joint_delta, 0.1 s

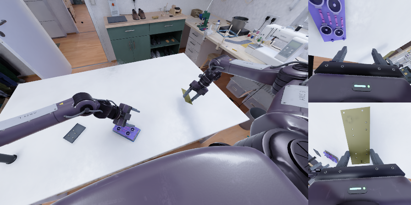R joints 92 69 -114 74 -63 36 -59, 477 -404 101, 1 51 -86, -38 -79 -47, 63. L joints 80 41 -100 109 -44 1 19, 432 -11 118, 2 -57 -82, 70 -57 42, 78. Torso joints 724. Base. Camera 126 -26 665, 56 -19 -81, -33 -95 0

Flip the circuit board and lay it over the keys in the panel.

R455522539551555581508495 L462542497489621571353500 B500500500
